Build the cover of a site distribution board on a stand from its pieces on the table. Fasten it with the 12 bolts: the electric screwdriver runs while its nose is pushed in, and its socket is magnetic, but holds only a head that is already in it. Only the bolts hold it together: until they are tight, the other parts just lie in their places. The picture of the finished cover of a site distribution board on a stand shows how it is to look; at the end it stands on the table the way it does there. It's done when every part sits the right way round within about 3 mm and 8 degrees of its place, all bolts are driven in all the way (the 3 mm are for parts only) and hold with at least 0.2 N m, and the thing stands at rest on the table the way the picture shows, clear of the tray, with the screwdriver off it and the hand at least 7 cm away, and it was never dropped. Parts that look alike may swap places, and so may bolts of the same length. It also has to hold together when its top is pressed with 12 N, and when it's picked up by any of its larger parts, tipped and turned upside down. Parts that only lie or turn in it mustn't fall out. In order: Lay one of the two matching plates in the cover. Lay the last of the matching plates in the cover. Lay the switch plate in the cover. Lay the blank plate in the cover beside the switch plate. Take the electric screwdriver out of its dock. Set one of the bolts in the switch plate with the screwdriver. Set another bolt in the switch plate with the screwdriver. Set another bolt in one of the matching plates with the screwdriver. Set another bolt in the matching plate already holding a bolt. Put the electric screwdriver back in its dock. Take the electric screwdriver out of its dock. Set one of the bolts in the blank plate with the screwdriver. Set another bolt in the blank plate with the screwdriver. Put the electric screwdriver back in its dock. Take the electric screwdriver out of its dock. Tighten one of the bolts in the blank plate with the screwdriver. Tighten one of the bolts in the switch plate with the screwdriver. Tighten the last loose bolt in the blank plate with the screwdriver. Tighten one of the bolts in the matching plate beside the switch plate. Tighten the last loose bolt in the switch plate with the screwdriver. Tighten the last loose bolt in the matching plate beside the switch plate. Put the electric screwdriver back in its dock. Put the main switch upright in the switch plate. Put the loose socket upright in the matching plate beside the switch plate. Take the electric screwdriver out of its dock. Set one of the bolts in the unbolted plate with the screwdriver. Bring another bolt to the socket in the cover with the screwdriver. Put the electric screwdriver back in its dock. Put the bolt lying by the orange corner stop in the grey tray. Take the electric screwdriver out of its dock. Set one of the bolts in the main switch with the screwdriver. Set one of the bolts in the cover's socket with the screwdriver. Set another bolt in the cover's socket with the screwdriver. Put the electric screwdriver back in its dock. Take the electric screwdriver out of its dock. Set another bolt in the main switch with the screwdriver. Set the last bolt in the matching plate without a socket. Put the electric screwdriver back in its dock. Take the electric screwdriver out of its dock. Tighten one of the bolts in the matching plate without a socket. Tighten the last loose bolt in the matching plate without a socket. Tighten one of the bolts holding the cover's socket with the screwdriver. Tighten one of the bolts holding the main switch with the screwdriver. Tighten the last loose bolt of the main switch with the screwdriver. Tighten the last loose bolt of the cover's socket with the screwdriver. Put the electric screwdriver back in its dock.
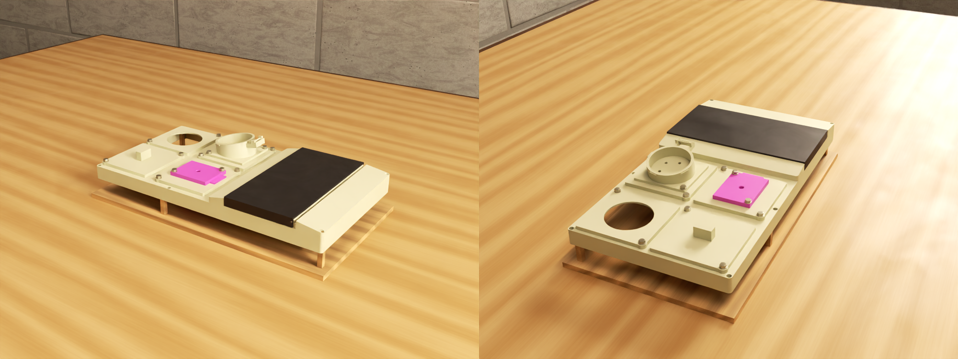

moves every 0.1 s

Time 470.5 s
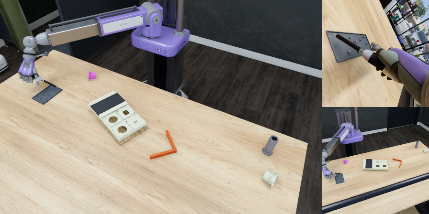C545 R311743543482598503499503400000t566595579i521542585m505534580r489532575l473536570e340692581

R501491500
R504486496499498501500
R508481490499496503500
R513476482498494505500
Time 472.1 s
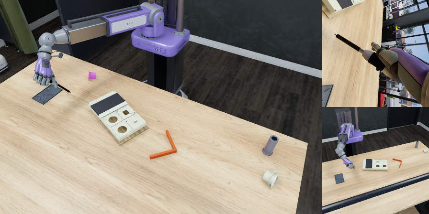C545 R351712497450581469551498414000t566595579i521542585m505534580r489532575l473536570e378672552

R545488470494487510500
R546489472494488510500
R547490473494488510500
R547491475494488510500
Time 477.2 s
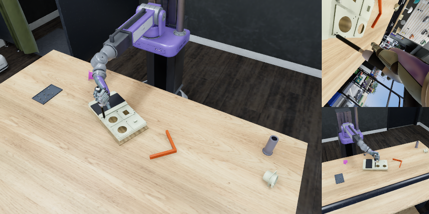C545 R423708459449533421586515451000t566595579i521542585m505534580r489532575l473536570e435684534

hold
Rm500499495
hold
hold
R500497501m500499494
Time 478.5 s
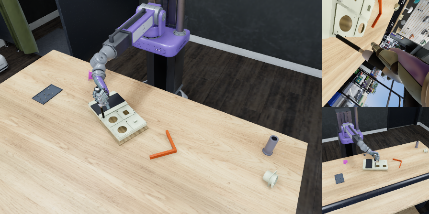C545 R422708459449533421586515451000t566595579i521542585m505534579r489532575l473536570e434684534

hold
R500499502
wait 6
R499499502
R499500502
hold
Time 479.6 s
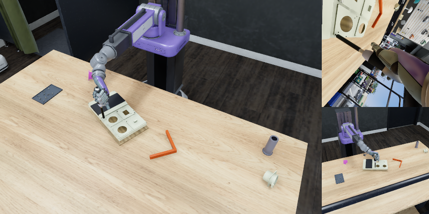C545 R422708459449533421586515451000t566595579i521542585m505534579r489532575l473536570e434685534

R500500501
hold
hold
R499499502
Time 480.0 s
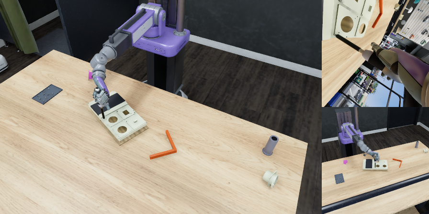C545 R422709459449533421586515451000t566595579i521542585m505534579r489532575l473536570e434685534

hold
hold
R500499501
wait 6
R499500501
R499502500
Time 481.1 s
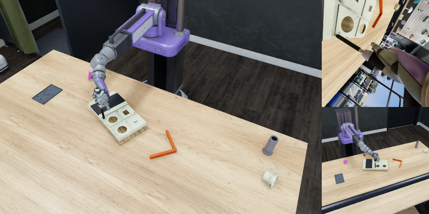C545 R422709459449533421586515451000t566595579i521542585m505534579r489532575l473536570e434685534

R499503499
R499504499
hold
R499502500
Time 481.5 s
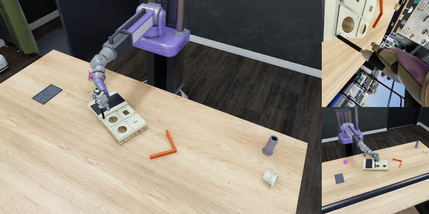C545 R422710459449534421586515451000t566595579i521542585m505534579r489532575l473536570e434686533

hold
hold
hold
hold
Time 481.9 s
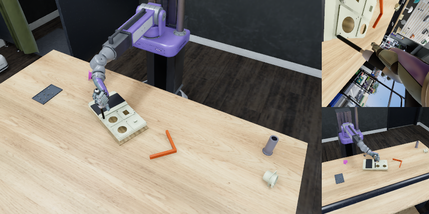C545 R422710459449535421586515451000t566595579i521542585m505534579r489532575l473536570e433686533

hold
hold
hold
hold
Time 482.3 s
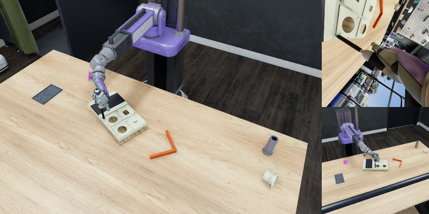C545 R422710458449535421586515451000t566595579i521542585m505534579r489532575l473536570e433686533

hold
hold
hold
hold
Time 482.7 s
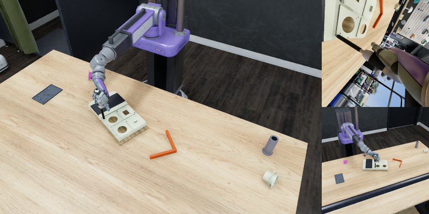C545 R422710458449535421586515451000t566595579i521542585m505534579r489532575l473536570e433686533

hold
R500499501
R500498502
hold
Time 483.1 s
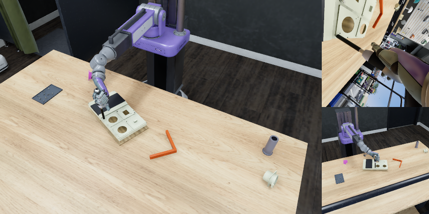C545 R422710459449534421586515451000t566595579i521542585m505534579r489532575l473536570e434686534

R500499501
hold
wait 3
R500500502
R500501502
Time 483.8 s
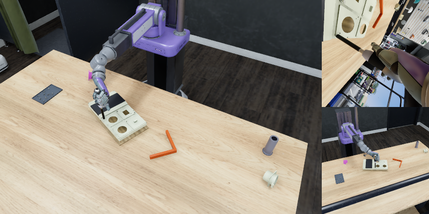C545 R422710459449534421586515451000t566595579i521542585m505534579r489532575l473536570e434686534

R500500502
R498499502499500499500
R492499504498500494500
R487500506496500490500
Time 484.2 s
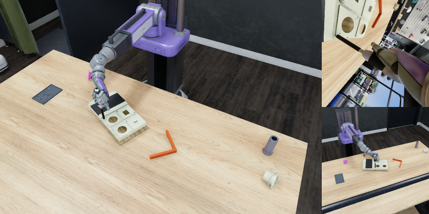C545 R421710459450535421586512451000t566595579i521542585m505534579r489532575l473536570e432686535

R483501507495500487500
R482502507495500485500
R481503508495500484500
R482504508495500486500
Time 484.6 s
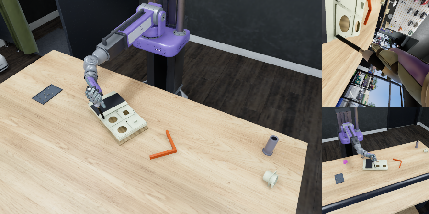C545 R414711462458539418586489450000t566595579i521542585m505534579r489532575l473536570e422691538

R486504506496499489500
R490502505497500492500l500499498
R495500503498500496500
R498498501
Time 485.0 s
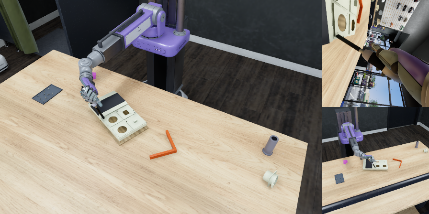C545 R410713464463539416584476451000t566595579i521542585m505534579r489532575l473536570e417695540

R500497500
R501496501
hold
hold
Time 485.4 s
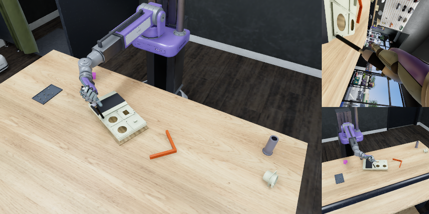C545 R410712463463539416584476452000t566595579i521542585m505534579r489532575l473536570e417694540

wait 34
R499496501
R499494501501500500500
R499490501501500502500
R501488501502500504500
